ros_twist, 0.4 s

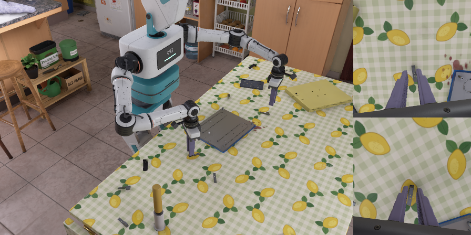R 407 -205 33, 0 0 -100, -79 62 0, 21. L 602 331 90, 0 1 -100, 9 -100 -1, 20. Base. Camera 1045 -1211 1153, -46 65 -61, 82 57 -2

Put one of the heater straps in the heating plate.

right_twist: {linear: {x: 0.006, y: -0.003, z: -0.025}, angular: {x: 0.00, y: 0.00, z: 0.00}}
right_gripper: {position: 0.021}
left_twist: {linear: {x: 0.000, y: 0.000, z: 0.000}, angular: {x: 0.00, y: 0.00, z: 0.00}}
left_gripper: {position: 0.020}
cmd_vel: {linear: {x: 0.000, y: 0.000}, angular: {z: 0.000}}
